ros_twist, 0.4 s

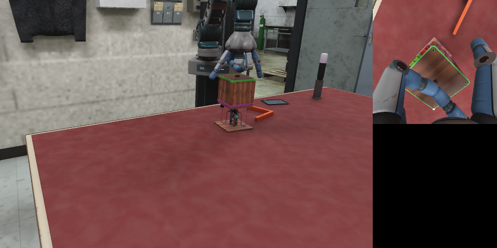R 668 232 962, 0 0 -100, 79 62 0, 0, tips 0 -6 126, 98 0 156, 0 7 126, -109 0 150. Base. Camera 1744 328 1169, -90 -25 -36, -27 96 2

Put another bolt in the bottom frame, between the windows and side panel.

twist: {linear: {x: -0.002, y: 0.002, z: -0.019}, angular: {x: 0.00, y: 0.00, z: 0.00}}
gripper: {position: 0.000}
thumb: {thumb_x: 0.000, thumb_y: 0.000, thumb_z: 0.000}
index: {index_x: 0.000, index_y: 0.000, index_z: 0.000}
middle: {middle_x: 0.000, middle_y: 0.000, middle_z: 0.000}
ring: {ring_x: 0.000, ring_y: 0.000, ring_z: 0.000}
cmd_vel: {linear: {x: 0.000, y: 0.000}, angular: {z: 0.000}}
